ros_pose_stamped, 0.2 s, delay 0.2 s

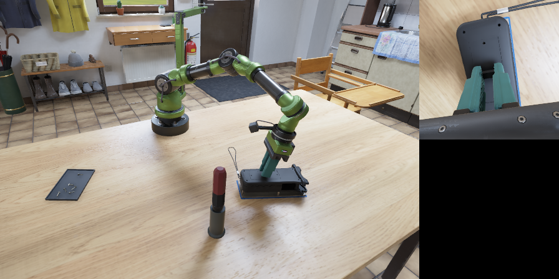R 454 -295 77, -22 -9 -97, -35 94 -1, 17. Camera 453 -982 584, -22 83 -52, 96 28 3
pose: {position: {x: 0.4536, y: -0.2954, z: 0.0770}, orientation: {x: 0.175, y: -0.977, z: 0.024, w: 0.116}}
gripper: {position: 0.0166}

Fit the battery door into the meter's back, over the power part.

pose: {position: {x: 0.4536, y: -0.2954, z: 0.0756}, orientation: {x: 0.174, y: -0.978, z: 0.023, w: 0.116}}
gripper: {position: 0.0557}
